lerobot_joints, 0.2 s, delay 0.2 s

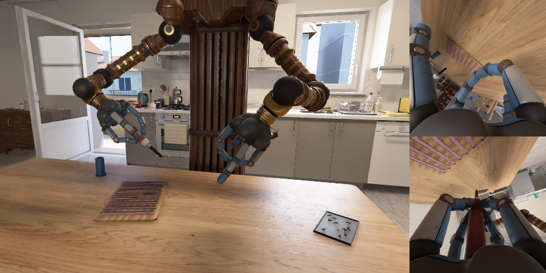R joints 77 57 -103 103 105 -61 -97, 588 -186 238, 4 80 -60, -39 56 73, 22, tips 0 -24 178, 19 0 178, 0 17 178, -22 0 178. L joints 56 43 -80 89 79 -85 -61, 648 153 182, -10 -60 -79, -9 80 -59, 0, tips 0 8 162, 127 0 172, 0 -7 162, -126 0 171. Torso joints 497. Base. Camera 1362 241 408, -96 -21 -20, -22 98 1
{"right_j1.pos": 76.8, "right_j2.pos": 57.1, "right_j3.pos": -103.4, "right_j4.pos": 102.6, "right_j5.pos": 104.5, "right_j6.pos": -60.7, "right_j7.pos": -96.6, "right_grip.pos": 11, "right_thumb_x.pos": 0.0, "right_thumb_y.pos": -24.4, "right_thumb_z.pos": 177.8, "right_index_x.pos": 19.3, "right_index_y.pos": 0.0, "right_index_z.pos": 178.4, "right_middle_x.pos": -0.1, "right_middle_y.pos": 17.5, "right_middle_z.pos": 178.1, "right_ring_x.pos": -22.0, "right_ring_y.pos": -0.2, "right_ring_z.pos": 177.9, "left_j1.pos": 56.4, "left_j2.pos": 43.4, "left_j3.pos": -80.3, "left_j4.pos": 89.3, "left_j5.pos": 78.5, "left_j6.pos": -84.8, "left_j7.pos": -60.6, "left_grip.pos": 0, "left_thumb_x.pos": 0.0, "left_thumb_y.pos": 7.6, "left_thumb_z.pos": 162.4, "left_index_x.pos": 126.6, "left_index_y.pos": 0.0, "left_index_z.pos": 171.7, "left_middle_x.pos": 0.1, "left_middle_y.pos": -7.1, "left_middle_z.pos": 162.5, "left_ring_x.pos": -126.1, "left_ring_y.pos": 0.1, "left_ring_z.pos": 171.3, "t1.pos": 496.6, "forward.pos": 0.0, "left.pos": 0.0, "turn_left.pos": 0.0}

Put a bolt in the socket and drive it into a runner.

{"right_j1.pos": 71.9, "right_j2.pos": 48.4, "right_j3.pos": -98.4, "right_j4.pos": 94.9, "right_j5.pos": 109.4, "right_j6.pos": -62.0, "right_j7.pos": -116.7, "right_grip.pos": 4, "right_thumb_x.pos": -1.0, "right_thumb_y.pos": 2.9, "right_thumb_z.pos": 160.7, "right_index_x.pos": -22.6, "right_index_y.pos": -0.6, "right_index_z.pos": 145.5, "right_middle_x.pos": 1.8, "right_middle_y.pos": -23.1, "right_middle_z.pos": 145.3, "right_ring_x.pos": 15.0, "right_ring_y.pos": -3.1, "right_ring_z.pos": 151.9, "left_j1.pos": 53.4, "left_j2.pos": 42.9, "left_j3.pos": -79.2, "left_j4.pos": 90.3, "left_j5.pos": 82.8, "left_j6.pos": -82.6, "left_j7.pos": -74.2, "left_grip.pos": 0, "left_thumb_x.pos": 0.0, "left_thumb_y.pos": 6.0, "left_thumb_z.pos": 160.5, "left_index_x.pos": 126.4, "left_index_y.pos": 0.0, "left_index_z.pos": 171.8, "left_middle_x.pos": 0.1, "left_middle_y.pos": -5.4, "left_middle_z.pos": 160.2, "left_ring_x.pos": -125.8, "left_ring_y.pos": 0.1, "left_ring_z.pos": 171.5, "t1.pos": 495.9, "forward.pos": -0.1, "left.pos": 0.0, "turn_left.pos": 0.0}
